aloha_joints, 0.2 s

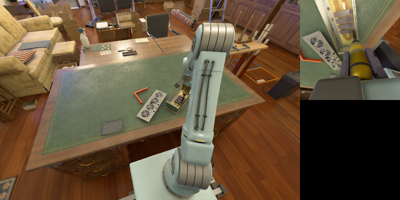R joints 26 36 -2 104 -10 46 12, 511 -239 942, 0 0 -100, -81 -59 0, 33. Torso joints 540. Base. Camera 14 161 1524, 62 -20 -76, -30 -95 0
[0.458, 0.632, -0.043, 1.807, -0.168, 0.810, 0.202, 0.45, 0.540, 0.000, 0.000, 0.000]

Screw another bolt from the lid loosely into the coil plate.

[0.453, 0.585, -0.049, 1.793, -0.192, 0.881, 0.182, 0.00, 0.540, 0.000, 0.000, 0.000]
